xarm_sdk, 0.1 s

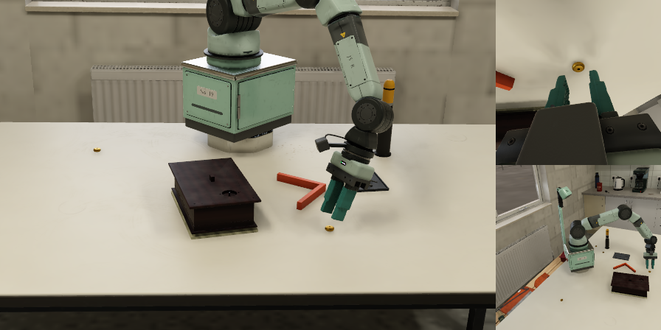R 523 -262 44, -12 -36 -92, 94 -34 1, 32. Camera 1315 -1418 710, -62 69 -38, 74 68 2
arm.set_servo_cartesian([522.8, -262.0, 44.2, 179.7, 22.4, 70.1])
arm.set_gripper_position(286)

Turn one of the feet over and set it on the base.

arm.set_servo_cartesian([524.0, -260.7, 41.5, 179.7, 32.4, 70.1])
